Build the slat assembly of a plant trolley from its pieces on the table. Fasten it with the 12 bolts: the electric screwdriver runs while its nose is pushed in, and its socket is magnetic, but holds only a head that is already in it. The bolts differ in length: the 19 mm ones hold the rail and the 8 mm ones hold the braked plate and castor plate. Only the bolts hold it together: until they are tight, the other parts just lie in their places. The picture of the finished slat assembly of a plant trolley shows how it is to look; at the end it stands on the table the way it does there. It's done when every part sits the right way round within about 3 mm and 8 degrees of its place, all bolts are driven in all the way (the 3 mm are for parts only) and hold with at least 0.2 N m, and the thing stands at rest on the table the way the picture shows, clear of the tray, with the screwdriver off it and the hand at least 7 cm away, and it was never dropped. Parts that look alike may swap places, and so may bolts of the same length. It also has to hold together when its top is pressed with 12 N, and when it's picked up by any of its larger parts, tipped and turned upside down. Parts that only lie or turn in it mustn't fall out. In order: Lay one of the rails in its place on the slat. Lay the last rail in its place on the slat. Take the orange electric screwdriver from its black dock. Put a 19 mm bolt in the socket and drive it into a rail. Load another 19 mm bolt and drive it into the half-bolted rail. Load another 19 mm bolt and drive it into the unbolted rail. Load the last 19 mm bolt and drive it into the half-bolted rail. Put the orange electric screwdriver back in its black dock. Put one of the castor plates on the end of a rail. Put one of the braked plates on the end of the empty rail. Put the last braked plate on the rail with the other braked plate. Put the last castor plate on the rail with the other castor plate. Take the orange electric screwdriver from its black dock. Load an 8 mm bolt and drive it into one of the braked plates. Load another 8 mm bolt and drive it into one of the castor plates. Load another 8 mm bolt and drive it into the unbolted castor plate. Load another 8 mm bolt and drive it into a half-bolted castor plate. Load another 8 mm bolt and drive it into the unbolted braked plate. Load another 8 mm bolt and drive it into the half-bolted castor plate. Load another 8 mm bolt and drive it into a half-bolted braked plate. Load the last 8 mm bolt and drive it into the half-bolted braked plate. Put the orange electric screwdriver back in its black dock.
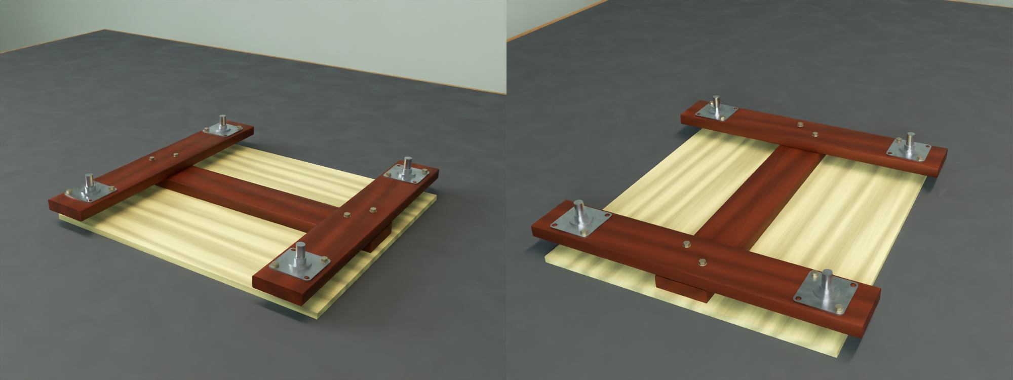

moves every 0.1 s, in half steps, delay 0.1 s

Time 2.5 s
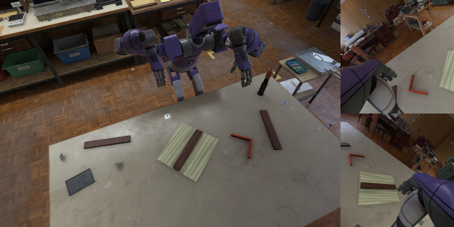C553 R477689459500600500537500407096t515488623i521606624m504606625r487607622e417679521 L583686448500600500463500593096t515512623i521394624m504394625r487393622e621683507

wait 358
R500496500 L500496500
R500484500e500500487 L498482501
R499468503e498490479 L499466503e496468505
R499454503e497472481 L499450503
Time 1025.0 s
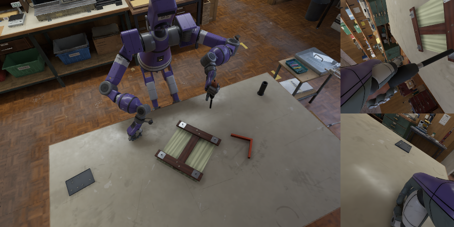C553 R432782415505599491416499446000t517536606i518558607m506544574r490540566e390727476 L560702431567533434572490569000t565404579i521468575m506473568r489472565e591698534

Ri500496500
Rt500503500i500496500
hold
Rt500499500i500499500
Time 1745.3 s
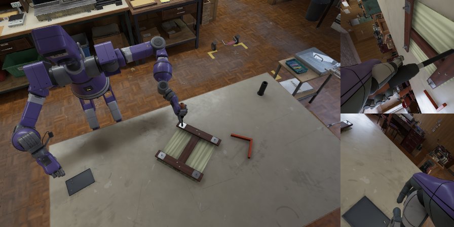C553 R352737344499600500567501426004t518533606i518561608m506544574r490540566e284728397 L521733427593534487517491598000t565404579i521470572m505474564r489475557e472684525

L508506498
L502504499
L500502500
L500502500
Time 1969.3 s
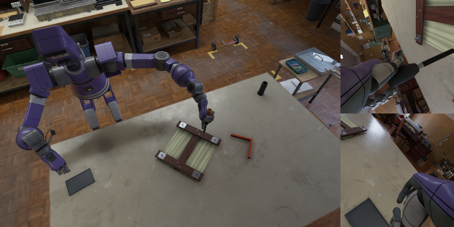C553 R356738346498600494576498435004t518533606i518561608m506543574r490540566e287732398 L555720402584537460546491588000t565404579i521470571m505474564r489475557e479693498

R485502490508514498500 L537536519498494496500
R488502490504510500500 L521542509499496498500
R490500494502506499500 L510542506
R494500497 L503532501
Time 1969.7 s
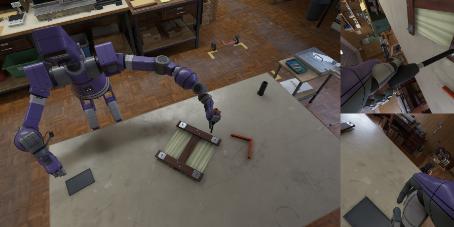C553 R353738344499600500568501426004t518533606i518561608m506543574r490540566e287731398 L564727406587534463541491591000t565404579i521470571m505474564r489475557e479698494

L500518500
L500508500500500500500
hold
hold
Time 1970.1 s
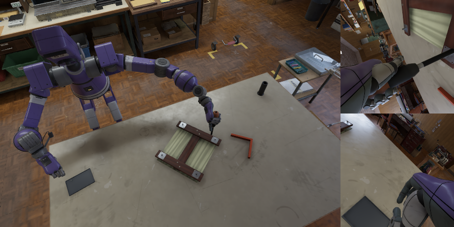C553 R352738344499600500567501426004t518533606i518561608m506543574r490540566e287731398 L564732406587533464541491591000t565404579i521470571m505474564r489475557e478701493

hold
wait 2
L498498501
hold
hold
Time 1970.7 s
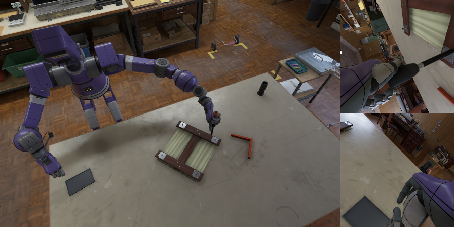C553 R352738344499600500567501426004t518533606i518561608m506543574r490540566e287731398 L564732406587533464541491591000t565404579i521470571m505474564r489475557e478701493

hold
hold
hold
hold
hold
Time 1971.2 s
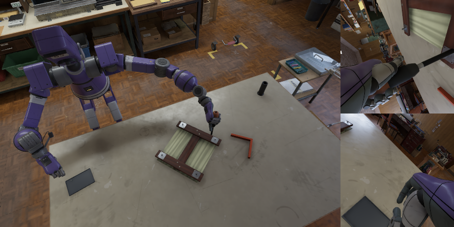C553 R352738344499600500567501426004t518533606i518561608m506543574r490540566e287731398 L564732406587533464541491591000t565404579i521470571m505474564r489475557e478701493

hold
hold
hold
hold
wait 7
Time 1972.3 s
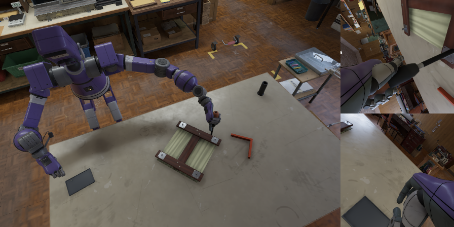C553 R352738344499600500567501426004t518533606i518561608m506543574r490540566e287731398 L564732406587533464541491591000t565404579i521470571m505474564r489475557e478701493

hold
hold
hold
hold
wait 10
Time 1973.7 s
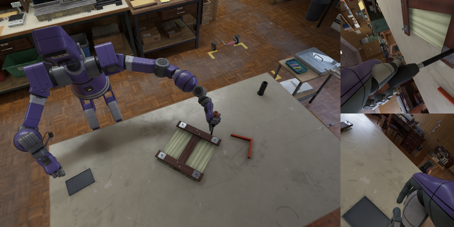C553 R352738344499600500567501426004t518533606i518561608m506543574r490540566e287731398 L564732406587533464541491591000t565404579i521470571m505474564r489475557e478701493

hold
hold
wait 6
L502500499
L506500495
